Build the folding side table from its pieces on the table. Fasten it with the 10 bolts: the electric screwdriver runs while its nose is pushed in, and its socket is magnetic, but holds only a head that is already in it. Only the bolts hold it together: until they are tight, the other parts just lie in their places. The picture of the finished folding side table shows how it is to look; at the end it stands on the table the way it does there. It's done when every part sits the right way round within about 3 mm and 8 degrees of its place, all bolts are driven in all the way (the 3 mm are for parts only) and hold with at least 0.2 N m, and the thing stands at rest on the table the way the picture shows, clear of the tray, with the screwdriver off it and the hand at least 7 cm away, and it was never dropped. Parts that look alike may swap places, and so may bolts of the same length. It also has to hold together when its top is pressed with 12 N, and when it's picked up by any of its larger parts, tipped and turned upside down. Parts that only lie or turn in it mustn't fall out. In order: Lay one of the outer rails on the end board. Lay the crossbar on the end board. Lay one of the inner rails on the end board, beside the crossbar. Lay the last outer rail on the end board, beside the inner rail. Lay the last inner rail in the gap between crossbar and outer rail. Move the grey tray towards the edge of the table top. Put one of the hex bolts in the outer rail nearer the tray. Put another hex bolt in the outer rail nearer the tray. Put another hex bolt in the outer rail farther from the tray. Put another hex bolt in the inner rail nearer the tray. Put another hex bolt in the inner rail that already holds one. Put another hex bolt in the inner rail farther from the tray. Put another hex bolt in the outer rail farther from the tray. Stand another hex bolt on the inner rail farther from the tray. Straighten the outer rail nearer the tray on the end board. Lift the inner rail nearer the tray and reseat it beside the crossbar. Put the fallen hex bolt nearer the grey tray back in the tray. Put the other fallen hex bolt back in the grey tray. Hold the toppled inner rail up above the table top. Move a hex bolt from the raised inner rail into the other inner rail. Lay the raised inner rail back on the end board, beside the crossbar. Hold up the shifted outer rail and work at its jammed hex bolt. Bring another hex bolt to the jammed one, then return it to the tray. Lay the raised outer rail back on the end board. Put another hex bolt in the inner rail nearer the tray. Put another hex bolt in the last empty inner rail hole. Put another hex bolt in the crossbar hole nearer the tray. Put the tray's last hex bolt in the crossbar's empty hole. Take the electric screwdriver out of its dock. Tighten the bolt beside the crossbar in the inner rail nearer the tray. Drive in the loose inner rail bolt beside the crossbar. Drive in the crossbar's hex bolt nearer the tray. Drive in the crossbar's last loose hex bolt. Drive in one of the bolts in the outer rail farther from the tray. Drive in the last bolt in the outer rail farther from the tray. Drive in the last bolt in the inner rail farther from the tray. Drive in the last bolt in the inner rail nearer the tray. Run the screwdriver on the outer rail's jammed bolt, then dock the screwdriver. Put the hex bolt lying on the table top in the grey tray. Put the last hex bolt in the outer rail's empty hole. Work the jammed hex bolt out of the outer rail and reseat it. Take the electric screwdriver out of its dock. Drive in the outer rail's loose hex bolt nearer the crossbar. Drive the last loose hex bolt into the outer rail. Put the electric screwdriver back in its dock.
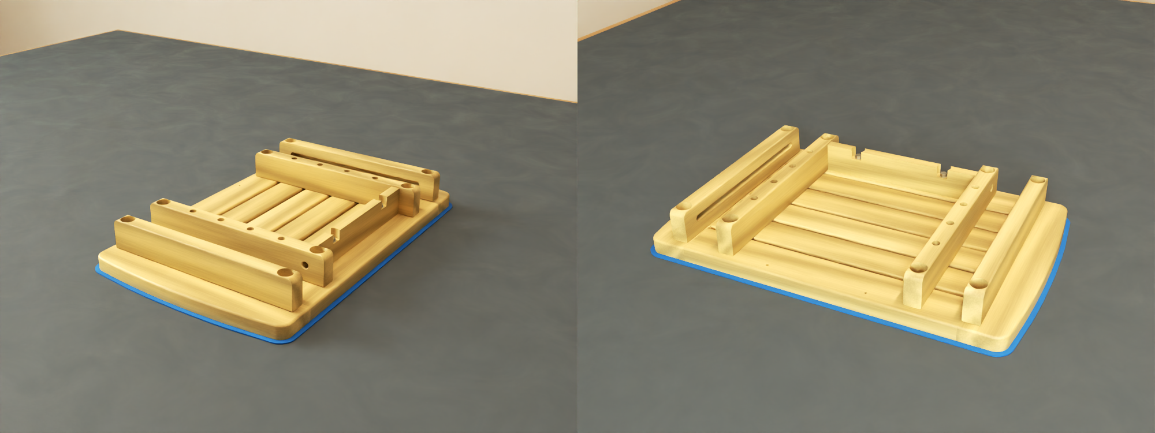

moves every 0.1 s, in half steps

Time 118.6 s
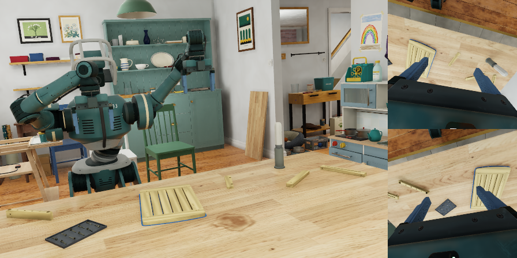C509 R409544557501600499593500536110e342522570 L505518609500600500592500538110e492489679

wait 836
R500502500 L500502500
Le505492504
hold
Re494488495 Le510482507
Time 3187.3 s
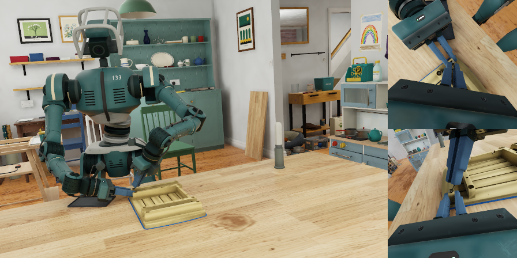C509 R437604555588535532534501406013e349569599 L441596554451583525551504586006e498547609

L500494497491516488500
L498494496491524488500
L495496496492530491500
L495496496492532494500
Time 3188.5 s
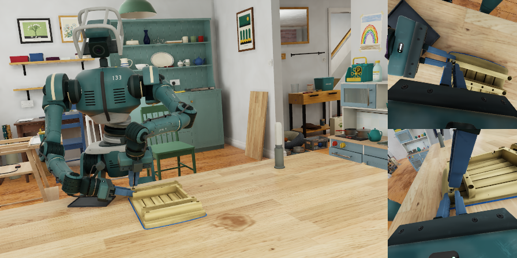C509 R437604555588535532534501406013e349569599 L439594553480592532591506541006e489542599

hold
hold
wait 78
L500500500502502501500
L500500500507508498500
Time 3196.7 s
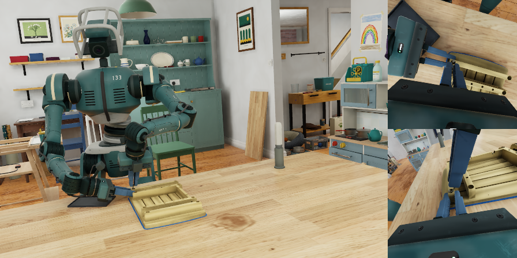C509 R437604555588535532534501406013e349569599 L439594553480592533591506541006e488542599

L500500500513512492500
L498502499516516492500
L501502498515514494500
L502502497517508498500
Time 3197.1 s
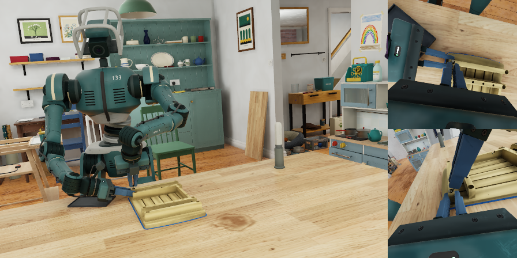C509 R437604555588535532534501406013e349569599 L439595552488589544595498532006e480540594

L502504497518504503500
L501504496516502505500
L502502497514500505500
L501500498508500503500
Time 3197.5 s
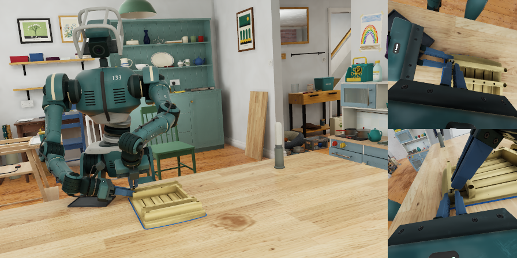C509 R437604555588535532534501406013e349569599 L439595552486582555595497530006e472538591

hold
L500500500500500500500
L500502500
hold
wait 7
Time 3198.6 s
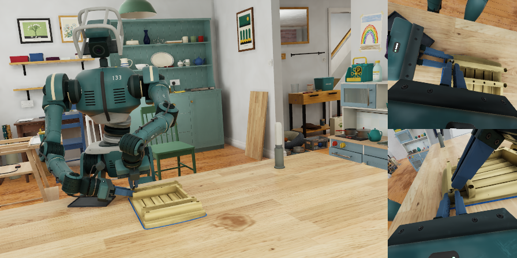C509 R437604555588535532534501406013e349569599 L439595552485581556595497530006e471538591

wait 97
L500502500
L501504498
L501506498497500500500
L501506498494500498500
L501508498491500498500
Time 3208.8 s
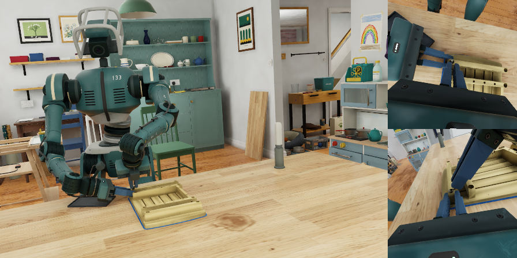C509 R437604555588535532534501406013e349569599 L439595552485582555596497529006e471538591

L501510496490500497500
L501512496490500497500
L502512494490500497500
hold
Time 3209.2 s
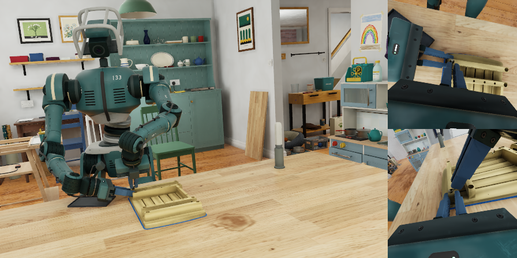C509 R437604555588535532534502406013e349569598 L439595552486585551596498529006e474539592

hold
hold
hold
hold
hold
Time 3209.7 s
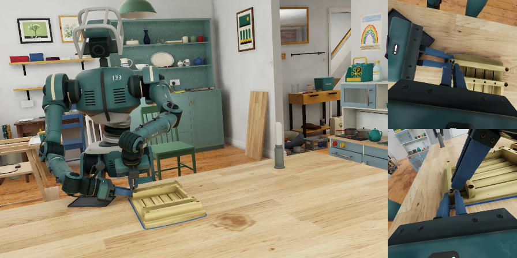C509 R437604555588535532534502406013e349569598 L439596552486585551596498529006e474539592

hold
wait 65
L504510495494498498500
L505512494492498497500
L505512494490500497500
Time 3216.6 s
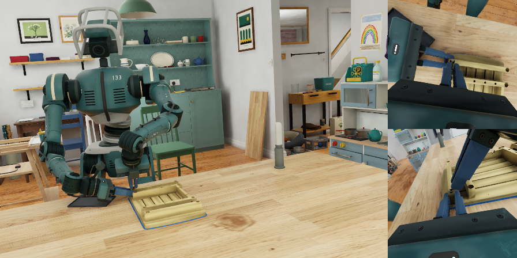C509 R437604555588535532534502406013e349569598 L439596552486586550596498529006e475539593

L505512494488500496500
L504512495486498495500
L505514494488498496500
hold
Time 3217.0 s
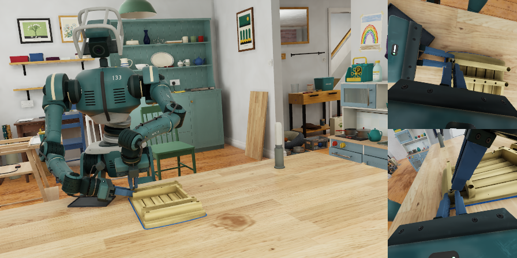C509 R437604555588535532534502406013e349569598 L439596551488589545596498529006e478540594

L504512495494500498500
hold
hold
hold
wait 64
